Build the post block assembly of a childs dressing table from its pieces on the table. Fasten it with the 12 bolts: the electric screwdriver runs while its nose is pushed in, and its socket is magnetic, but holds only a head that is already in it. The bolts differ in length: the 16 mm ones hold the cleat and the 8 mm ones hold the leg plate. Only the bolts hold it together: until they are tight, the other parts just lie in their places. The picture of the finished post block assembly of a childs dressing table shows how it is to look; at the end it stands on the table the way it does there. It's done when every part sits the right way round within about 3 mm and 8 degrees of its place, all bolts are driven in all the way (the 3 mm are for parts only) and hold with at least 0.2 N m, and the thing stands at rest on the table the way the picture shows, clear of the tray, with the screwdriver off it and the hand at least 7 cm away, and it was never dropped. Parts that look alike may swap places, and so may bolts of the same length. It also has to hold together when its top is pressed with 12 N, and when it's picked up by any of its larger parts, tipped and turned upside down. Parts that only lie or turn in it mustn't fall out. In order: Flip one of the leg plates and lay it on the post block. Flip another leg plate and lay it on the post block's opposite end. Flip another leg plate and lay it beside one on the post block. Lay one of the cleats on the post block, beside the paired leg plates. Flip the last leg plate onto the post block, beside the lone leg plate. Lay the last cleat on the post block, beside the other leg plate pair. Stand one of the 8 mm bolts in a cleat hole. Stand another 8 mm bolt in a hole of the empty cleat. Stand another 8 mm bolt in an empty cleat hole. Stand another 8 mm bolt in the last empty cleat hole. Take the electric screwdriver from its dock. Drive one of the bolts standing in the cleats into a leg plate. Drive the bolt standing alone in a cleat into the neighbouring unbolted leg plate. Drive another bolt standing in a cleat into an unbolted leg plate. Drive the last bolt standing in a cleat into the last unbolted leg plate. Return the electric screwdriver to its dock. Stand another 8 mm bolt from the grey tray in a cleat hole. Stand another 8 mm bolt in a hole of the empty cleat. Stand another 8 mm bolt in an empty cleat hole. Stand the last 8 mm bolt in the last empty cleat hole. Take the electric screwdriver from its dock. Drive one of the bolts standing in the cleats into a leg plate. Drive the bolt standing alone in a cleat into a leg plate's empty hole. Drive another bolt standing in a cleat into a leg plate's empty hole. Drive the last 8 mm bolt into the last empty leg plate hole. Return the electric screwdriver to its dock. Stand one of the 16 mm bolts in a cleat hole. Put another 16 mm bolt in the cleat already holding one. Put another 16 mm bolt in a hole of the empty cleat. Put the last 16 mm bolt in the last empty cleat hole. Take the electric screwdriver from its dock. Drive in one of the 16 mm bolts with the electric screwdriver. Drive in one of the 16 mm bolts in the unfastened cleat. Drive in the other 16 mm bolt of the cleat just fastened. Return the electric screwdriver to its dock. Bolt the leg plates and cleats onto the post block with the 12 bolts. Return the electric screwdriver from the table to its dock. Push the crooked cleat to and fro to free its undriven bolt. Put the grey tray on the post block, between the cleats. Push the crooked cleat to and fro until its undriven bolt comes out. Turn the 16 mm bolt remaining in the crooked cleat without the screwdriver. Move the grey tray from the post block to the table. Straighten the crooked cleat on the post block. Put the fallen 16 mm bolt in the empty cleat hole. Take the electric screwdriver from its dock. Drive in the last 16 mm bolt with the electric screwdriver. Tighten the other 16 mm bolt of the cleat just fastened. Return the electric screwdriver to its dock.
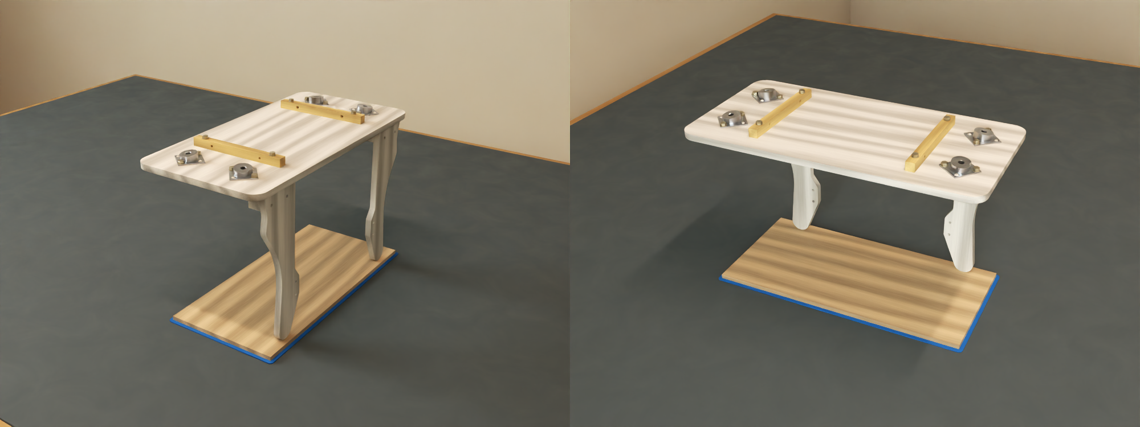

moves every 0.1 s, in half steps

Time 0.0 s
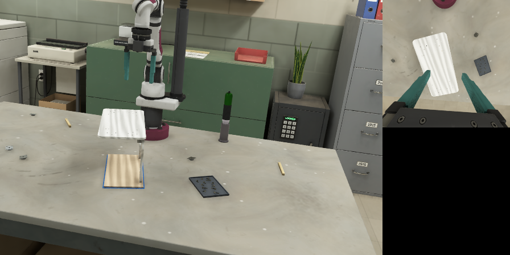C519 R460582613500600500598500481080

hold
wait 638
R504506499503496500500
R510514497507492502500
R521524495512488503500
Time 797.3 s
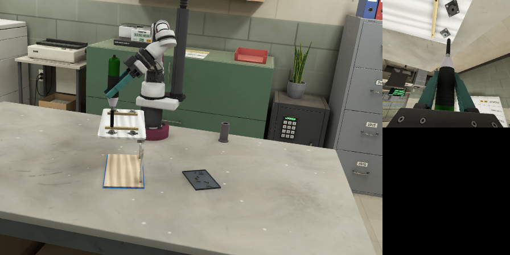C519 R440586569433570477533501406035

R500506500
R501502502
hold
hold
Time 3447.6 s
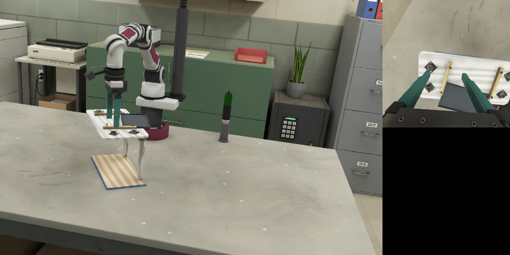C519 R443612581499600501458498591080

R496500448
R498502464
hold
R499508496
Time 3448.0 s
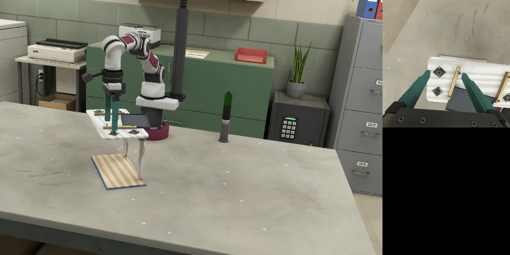C519 R443612575499600501458498591080

R499518498
R500522500
R500518500
R500514500
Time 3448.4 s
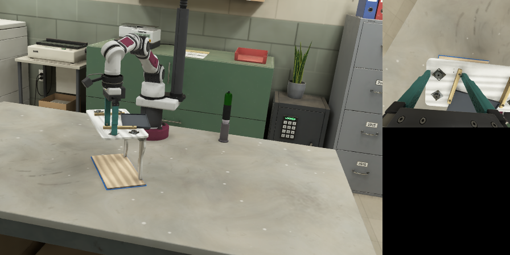C519 R443616575499600501458499591080

R500510500
hold
hold
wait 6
R500500500500500500492
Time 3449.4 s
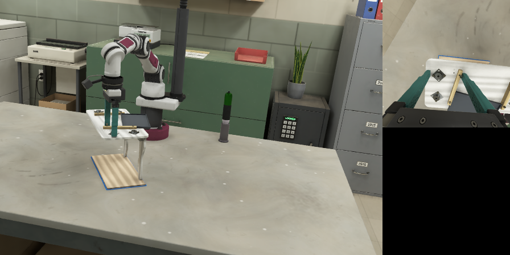C519 R443618575499600501458499591080

hold
hold
R500500497
R500500497500498500481
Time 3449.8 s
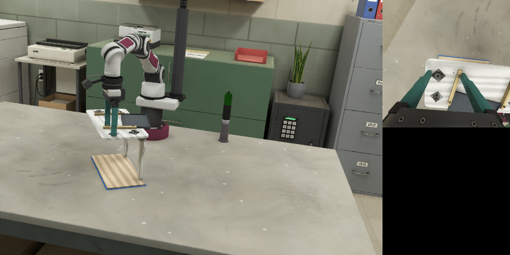C519 R443618576499600501459499591074

R502500496
R500502500500500500500
R500502500
R502500499
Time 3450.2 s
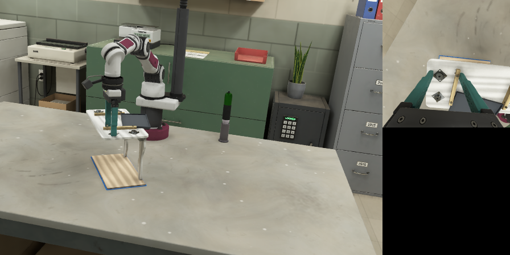C519 R443618575500600501459499591065

hold
R500500497
hold
hold
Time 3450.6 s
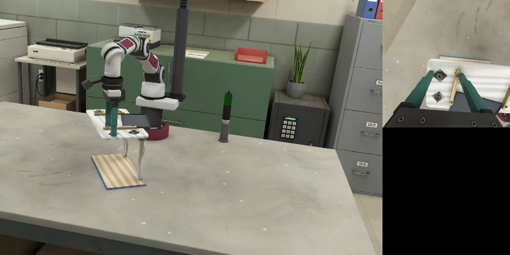C519 R443618575500600501459499591065

hold
hold
hold
hold
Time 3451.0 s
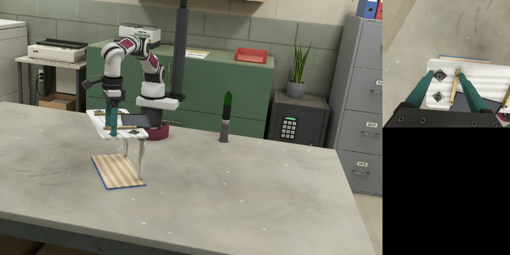C519 R443618575500600501459499591065

hold
hold
hold
hold
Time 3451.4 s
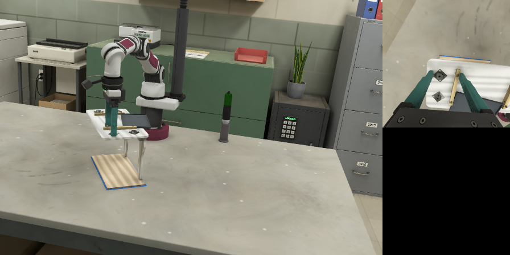C519 R443618575500600501459499591065

R500500497498498501514
R500500497498498501511
hold
R502500499500498500500
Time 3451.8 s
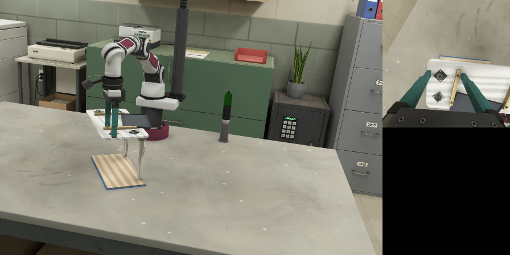C519 R443618574499600501459499591076

hold
R500492500
R500480500
R500476500
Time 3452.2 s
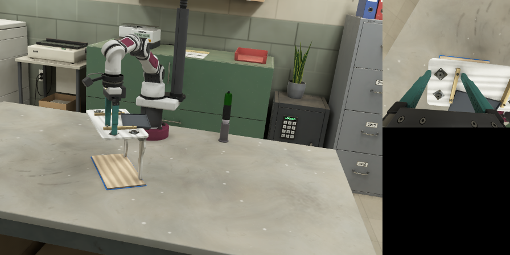C519 R443616574499600501458499591076

R501476502
R498484507500492500500
R494492515500486500500
R495500514500488500500
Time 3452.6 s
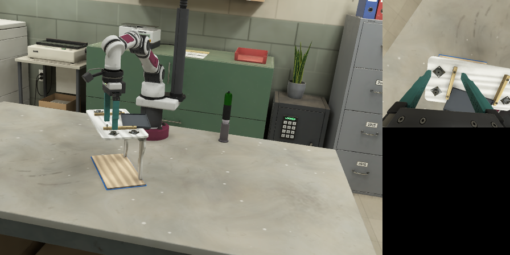C519 R443612576499600500454499589076

hold
hold
R500498500501500502460
R500500500501500502460
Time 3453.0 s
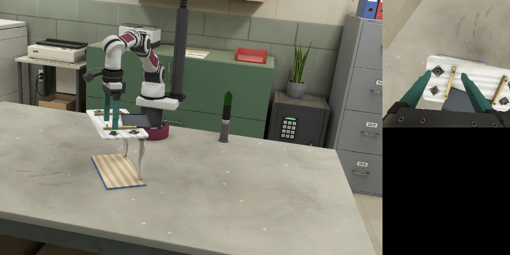C519 R443612576499600501452499588069

R500500500500500500460
R500500500500500500460
R500500500500500500460
R500500500500500500464
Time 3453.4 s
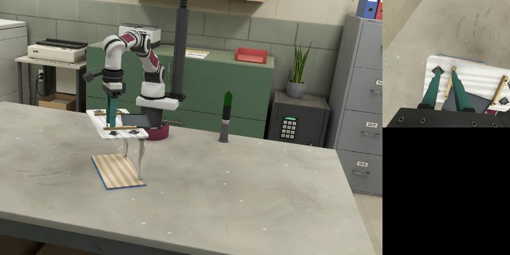C519 R443612576499600501452499587020

hold
hold
R500502500
R499508498
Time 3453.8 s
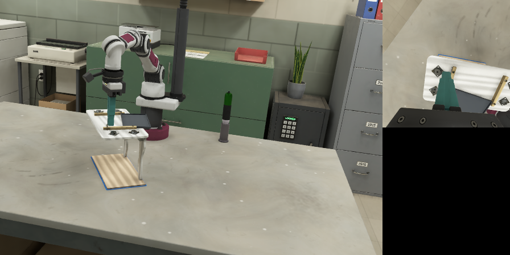C519 R443612576499600501452499588000

R499516498
R499520498
R499516498
R500512500
